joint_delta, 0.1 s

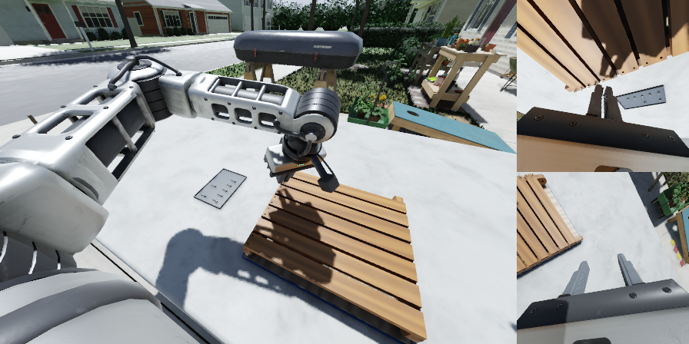R joints 102 60 -64 104 -88 88 -30, 490 -246 301, 56 26 -79, 82 -31 48, 52. L joints 99 32 -95 113 -102 100 -54, 435 140 94, 28 28 -92, -73 69 -1, 6. Torso joints 267. Base. Head 28 40. Camera 115 40 389, 68 36 -64, 47 -88 0

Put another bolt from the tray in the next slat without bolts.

R500500500500500500500500 L490492487501483495505494 E499500
